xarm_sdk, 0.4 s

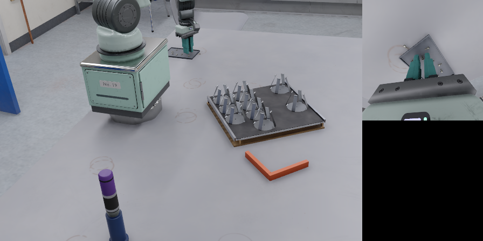R 18 517 26, 0 0 -100, -49 -87 0, 14. Camera 714 -1230 812, -34 78 -52, 93 36 -7
arm.set_servo_cartesian([17.7, 516.6, 25.6, -179.9, 0.3, -29.3])
arm.set_gripper_position(126)

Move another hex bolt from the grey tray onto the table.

arm.set_servo_cartesian([18.4, 516.3, 16.5, -179.9, 0.3, -29.3])
